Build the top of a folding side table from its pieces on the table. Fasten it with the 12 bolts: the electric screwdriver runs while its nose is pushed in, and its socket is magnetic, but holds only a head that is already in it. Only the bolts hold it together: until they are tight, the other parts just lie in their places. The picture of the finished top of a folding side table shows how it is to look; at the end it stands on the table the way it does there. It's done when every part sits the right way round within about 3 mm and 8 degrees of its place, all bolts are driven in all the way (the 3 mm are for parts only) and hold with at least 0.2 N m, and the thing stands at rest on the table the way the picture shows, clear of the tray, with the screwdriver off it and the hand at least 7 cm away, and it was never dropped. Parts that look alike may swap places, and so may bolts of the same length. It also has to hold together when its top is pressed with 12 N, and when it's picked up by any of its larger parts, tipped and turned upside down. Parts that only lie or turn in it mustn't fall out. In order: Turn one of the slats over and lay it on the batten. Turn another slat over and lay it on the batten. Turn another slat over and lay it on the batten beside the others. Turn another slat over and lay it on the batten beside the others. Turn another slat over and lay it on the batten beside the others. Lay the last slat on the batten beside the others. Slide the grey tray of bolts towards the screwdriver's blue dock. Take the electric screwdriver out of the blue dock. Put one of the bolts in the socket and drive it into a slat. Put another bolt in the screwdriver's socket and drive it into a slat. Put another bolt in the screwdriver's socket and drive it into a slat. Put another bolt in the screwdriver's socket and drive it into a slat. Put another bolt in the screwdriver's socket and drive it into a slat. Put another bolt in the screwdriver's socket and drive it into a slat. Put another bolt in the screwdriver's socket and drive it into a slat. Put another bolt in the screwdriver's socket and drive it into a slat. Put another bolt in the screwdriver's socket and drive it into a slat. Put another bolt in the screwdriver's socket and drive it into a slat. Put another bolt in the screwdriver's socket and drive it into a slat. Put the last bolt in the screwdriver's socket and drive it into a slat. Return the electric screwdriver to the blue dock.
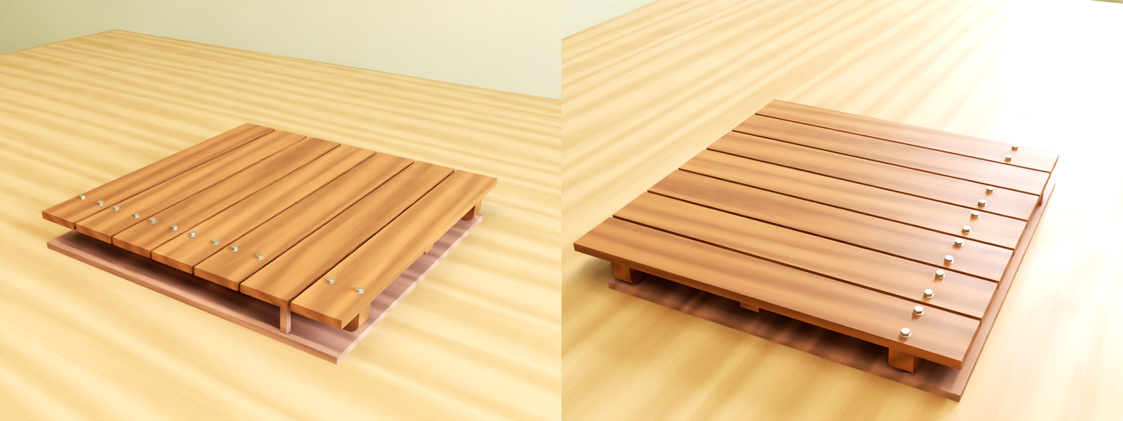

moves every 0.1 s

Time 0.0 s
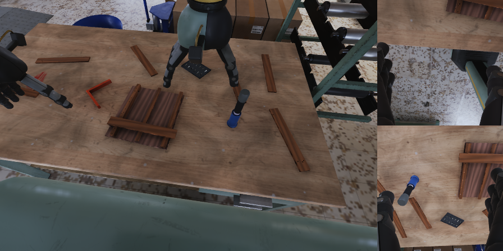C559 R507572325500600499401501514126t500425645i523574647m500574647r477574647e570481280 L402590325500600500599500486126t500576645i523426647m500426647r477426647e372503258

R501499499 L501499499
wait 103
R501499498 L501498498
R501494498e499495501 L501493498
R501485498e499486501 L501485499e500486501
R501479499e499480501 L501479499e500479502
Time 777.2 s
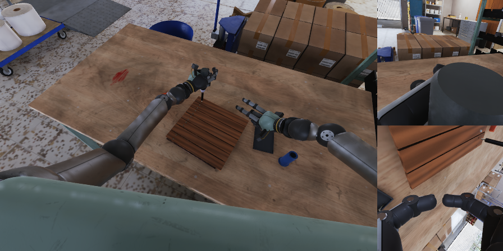C559 R572667360461569561432434531007t500486628i523601631m500511630r477600631e632598248 L531643415575495566566498425000t500500638i523531553m500517577r477534548e445625299

R513505504502470468500t500500501m500501501 L499503499t500485493i498459468m502471443r502454471
R512505504501470470500t500501500 L499501499t500485492i498459468m502471442r502454471
R512504504500468472500e495488533 L499501499t500484492i498459468m502471442r502454471
R512504504499467473500 L499501499t500488495i498459468m502471442r502454471
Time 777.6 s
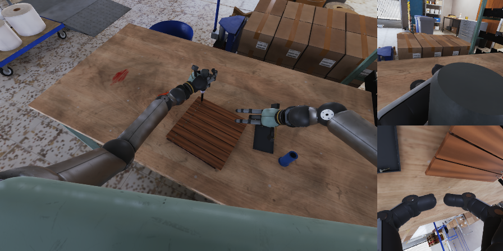C559 R579670361470583547405472490008t500486629i523603629m500512630r477602629e631593260 L531644415575496566566498425000t500498637i523531553m500517577r477534548e446625299

R512504505498466475500 L500500501t500495498i498459468m502471442r502454471
R512505504497464476500m500499500 L501499501t500497499i498459468m502471442r502454471
R512505504496463478500 L498499499t500497499i498459468m502471442r502454471
R511505505495463480500 L496499497t500492497i498459468m502471442r502454471
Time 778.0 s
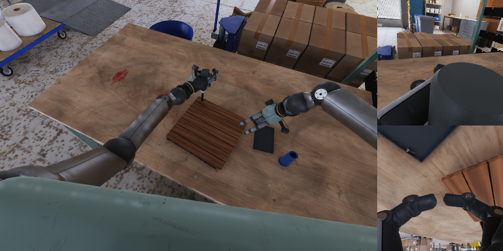C559 R585673363481593531419503441007t500486629i523603629m500512630r477602629e626588274 L531644415575496566566497425000t500501638i523531553m500517577r477534548e446624299

R511505505494462481500t500501500 L499499496t500490497i498459468m502472441r502454471
R512506504493462483500 L502499497t500489496i498459468m502473441r502454471
R512505504492463486500 L501499500t500488495i498459468m502472444r502454471
R511507504491466488500 L498498502i498459468m503472440r502454471
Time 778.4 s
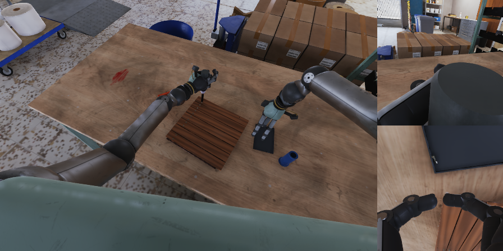C559 R590676365491598515460511409006t500487629i523603629m500511630r477602629e618583288 L532645414575496567566498425000t500501639i523531553m500517577r477534548e446625299

R507515503493473491500 L497497499t500487494i498459468m502472440r502454471e498496504
R504521501495482494500 L497498496t500486494i498459468m503473440r502454471
R501521499498492497500 L501498496i498459468m502471443r502454471
R500518498 L503498499t500485493i498459468m502471442r502454471
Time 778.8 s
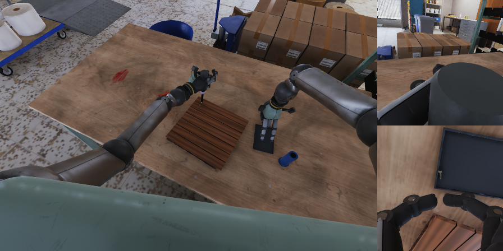C559 R594685366499600504496504400006t500487629i523603629m500511630r477602629e608584296 L531645414575496567566497425000t500500638i523531553m500517577r477534548e446625298

R500513498500500499500 L501498501t500485493i498459468m502472441r502454471
R499508499 L498499500500500500500t500487494i498459468m502473440r502454471
Lt500491496i498459468m502473440r502454471
L498499499t500495498i498459468m502473440r502454471
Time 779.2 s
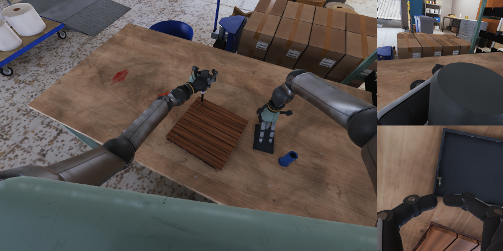C559 R593689366500600504496504400006t500487629i523603629m500511630r477602629e606586297 L531645415575496566566498425000t500499638i523531553m500517577r477534548e446624299

Li498459468m502473440r502454471
Li498459468m502471443r502454471
Lt500492497i498459468m502471442r502454471
Lt500491496i498459468m502472443r502454471
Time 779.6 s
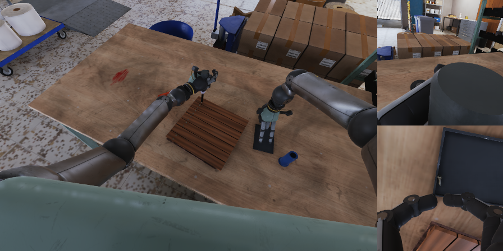C559 R593689366500600504496504400006t500487629i523603629m500511630r477602629e606586297 L531645415575496566566498425000t500501638i523531553m500517577r477534548e446624299

Lt500490496i498459468m502472443r502454471
Lt500489496i498459468m502474441r502454471
Lt500488495i498459468m502472444r502454471
Lt500487495i498459468m502472443r502454471
Lt500487494i498459468m502474441r502454471
Lt500486494i498459468m502472444r502454471
Lt500486493i498459468m502473443r502454471
Lt500485493i498459468m502474442r502454471
Lt500484493i498459468m502474441r502454471
Lt500484493i498459468m502474441r502454471
Lt500490496i498459468m502474441r502454471
Lt500495498i498459468m502474441r502454471
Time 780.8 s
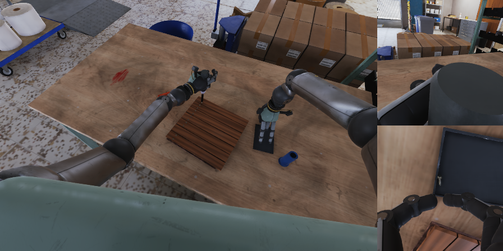C559 R593689366500600504496504400006t500487629i523603629m500511630r477602629e606586297 L531645415575496566566498425000t500499638i523531553m500517577r477534548e446624299

Lt500497498i498459468m502474441r502454471
Lt500494497i498459468m502474441r502454471
Lt500491496i498459468m502472444r502454471
Lt500490496i498459468m502472441r502454471
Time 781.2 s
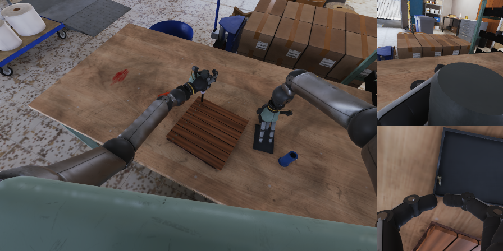C559 R593689366500600504496504400006t500487629i523603629m500511630r477602629e606586297 L531645415575496566566498425000t500501638i523531553m500517577r477534548e446624299

Lt500489496i498459468m502471443r502454471
Lt500488495i498459468m502472443r502454471
Lt500487495i498459468m502472443r502454471
L499500499t500487495i498459468m502474441r502454471
L499504498t500486494i498459468m502472444r502454471
L499507498t500486494i498459468m502473443r502454471
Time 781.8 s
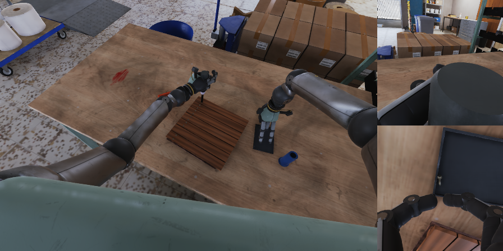C559 R593689366500600504496504400006t500487629i523603629m500511630r477602629e606586297 L531646415575496566566498425000t500500638i523531553m500517577r477534548e446624299

L499507498t500485493i498459468m502474442r502454471
L499508499t500485493i498459468m502472444r502454471
L500507500t500486494i498459468m502472444r502454471
Lt500487494i498459468m502473443r502454471
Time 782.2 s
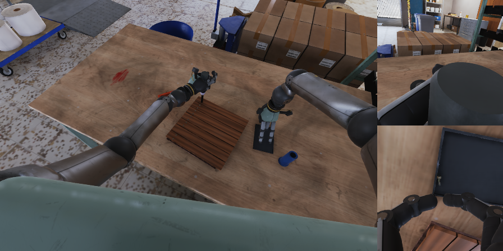C559 R593689366500600504496504400006t500487629i523603629m500511630r477602629e606586298 L532648415575497567567497425000t500499638i523531553m500517577r477534548e447624301

Lt500494498i498459468m502473443r502454471
L499504498t500496498i498459468m502473443r502454471
Lt500496498i498459468m502473443r502454471
Lt500492496i498459468m502473443r502454471
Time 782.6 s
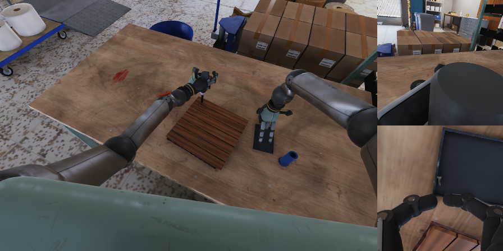C559 R593689366500600504496504400006t500487629i523603629m500511630r477602629e605586298 L532648416575498567567497425000t500502639i523531553m500517577r477534548e447623301

R500499499 Lt500490496i498459468m502470442r502454471
Lt500489496i498459468m502471442r502454471
Lt500488495i498459468m503472441r502454471
Lt500487495i498459468m502472443r502454471
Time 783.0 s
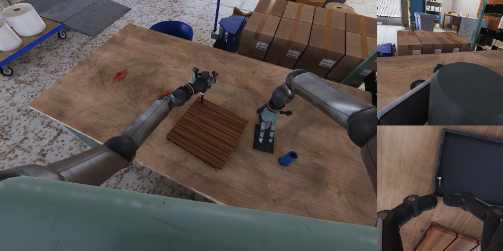C559 R594689366500600504496504400006t500487629i523603629m500511630r477602629e606586298 L532648415575498567567497425000t500501638i523531553m500517577r477534548e447623301

Lt500487494i498459468m502474441r503454471e513498501
Lt500486494i498459468m502472444r503454471
R499499499 Lt500486494i498459468m502472443r503454471
Lt500485493i498459468m502474442r503454471
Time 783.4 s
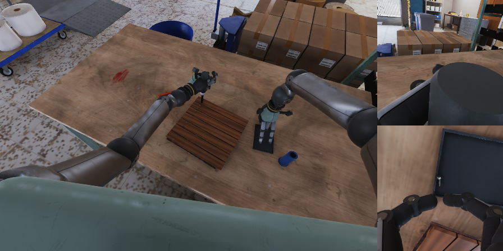C559 R594689366500600504496504400006t500487629i523603629m500511630r477602629e605586298 L532648415575498567567497425000t500499638i523531553m500517577r477534548e450624300

Lt500485493i498459468m502474441r503454471
Lt500487494i498459468m502474441r503454471
Lt500486494i498459468m502474441r503454471
Li498459468m502474441r503454471
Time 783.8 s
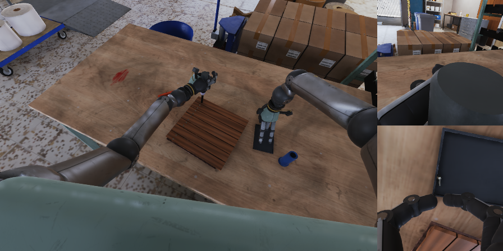C559 R594689366500600504496504400006t500487629i523603629m500511630r477602629e606586298 L532648415575497567567497425000t500499638i523531553m500517577r477534548e450624300

L499504498t500485493i498459468m502474441r503454471
Li498459468m502474441r503454471
Lt500491496i498459468m502474441r503454471
Lt500495498i498459468m502474441r503454471
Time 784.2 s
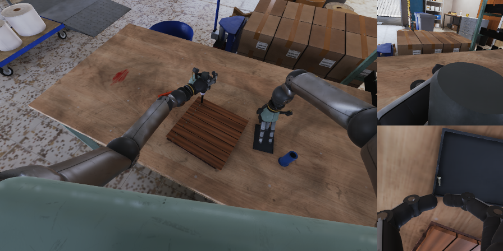C559 R594689366500600504496504400006t500487629i523603629m500511630r477602629e606586298 L532649415575498567567497425000t500499638i523531553m500517577r477534548e450624300

Lt500496498i498459468m502474441r503454471
Lt500492497i498459468m502474441r503454471
Lt500490496i498459468m502472444r503454471
Lt500489496i498459468m503472441r503454471
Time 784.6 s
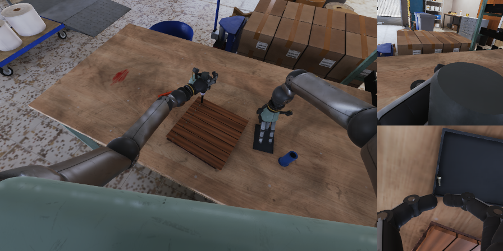C559 R594689366500600504496504400006t500487629i523603629m500511630r477602629e606586298 L532649415575498567567497425000t500501638i523531553m500517577r477534548e450624300

Lt500488495i498459468m502471443r503454471
Lt500487495i498459468m502471442r503454471
Lt500487494i498459468m503472441r503454471
Lt500486494i498459468m502471443r503454471
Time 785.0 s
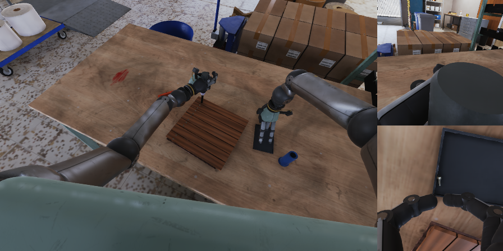C559 R594689366500600504496504400006t500487629i523603629m500511630r477602629e606586298 L532649415575498567567497425000t500500638i523531553m500517577r477534548e450624300

L499504498t500486493i498459468m502471442r503454471
Lt500485493i498459468m503472441r503454471
Lt500485493i498459468m502471443r503454471
Lt500484493i498459468m502471443r503454471
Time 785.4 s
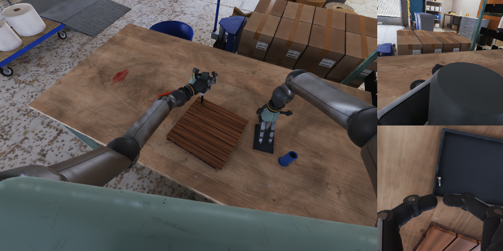C559 R594689366500600504496504400006t500487629i523603629m500511630r477602629e606586298 L532649416575498567567497425000t500499637i523531553m500517577r477534548e450624300

Lt500486494i498459468m502471442r503454471
Lt500493497i498459468m502471442r503454471
Lt500496498i498459468m502471442r503454471
Lt500497499i498459468m502471442r503454471
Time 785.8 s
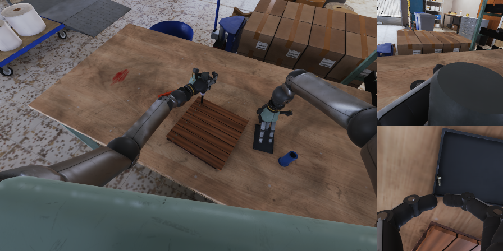C559 R594689366500600504496504400006t500487629i523603629m500511630r477602629e606586298 L532649415575498567567497425000t500501638i523531553m500517577r477534548e450624300

L498504498i498459468m502471442r503454471
Lt500494498i498459468m503472441r503454471
L499503498t500492497i498459468m502473441r503454471
Lt500490496i498459468m502472444r503454471
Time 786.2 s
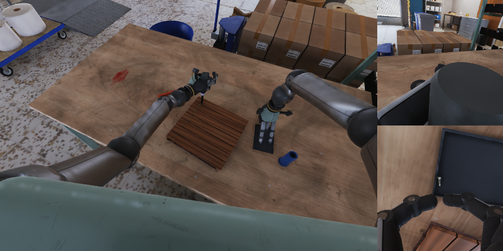C559 R594689366500600504496504400006t500487629i523603629m500511630r477602629e606586298 L532649416575498567567497425000t500502639i523531553m500517577r477534548e450624300

Lt500489496i498459468m503472440r503454471
L499504497t500488495i498459468m502470443r503454471
Lt500488495i498459468m502471443r503454471
R499499499500502501500 L499503498t500487494i498459468m503474441r503454471
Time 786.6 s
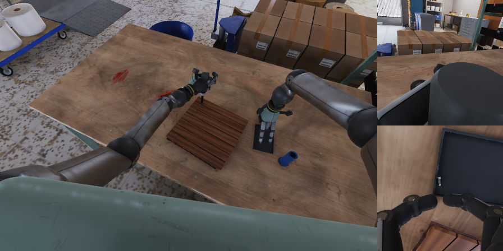C559 R594689366500600504495504400006t500487629i523603629m500511630r477602629e606586298 L532649415574498567567498426000t500501638i523531553m500517577r477534548e450624300

R500500499500504501500 Lt500487494i498459468m502472443r503454471
R501501499499507500500 L498504498t500486494i498459468m503474441r503454471
R501502499498510500500 Lt500486494i498459468m502472443r503454471
R501503499497513501500 Lt500485493i498459468m503474441r503454471
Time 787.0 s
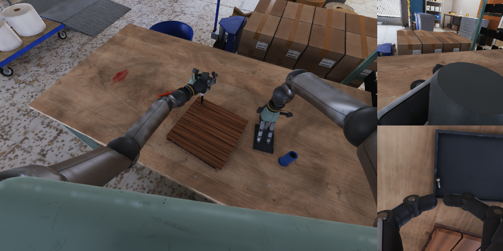C559 R594690366499600502483502401006t500487629i523603629m500511630r477602629e604587299 L532649415575497567567497425000t500499638i523531553m500517577r477534548e450624300

R501503499497515501500 Lt500485493i498459468m502472443r503454471
R501503499497515501500 Lt500484492i498459468m502472443r503454471
R502502499498514500500 Lt500483492i498459468m502472443r503454471
R501502499498512500500 Lt500488495i498459468m502473443r503454471
